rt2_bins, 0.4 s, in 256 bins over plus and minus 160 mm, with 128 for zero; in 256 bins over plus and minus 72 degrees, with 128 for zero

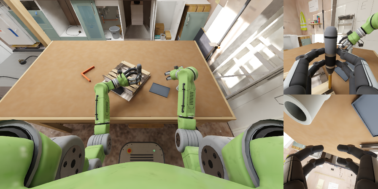R 631 -232 870, 74 0 -67, -26 92 -29, 30, tips 18 -23 131, 18 23 131, -18 23 131, -18 -23 131. L 572 21 921, 49 -87 1, -87 -49 -2, 23, tips 18 19 146, 18 -20 146, -18 -20 146, -18 19 146. Base. Head 0 58. Camera 100 0 1409, 53 0 -85, 0 -100 0

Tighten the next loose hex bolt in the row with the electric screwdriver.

0 128 128 128 128 128 128 194 128 128 128 128 128 128 128 128 128 128 128 128 128 128 127 128 128 128 238 128 128 128 128 128 128 128 128 128 128 128 128 128 128 128 128 128
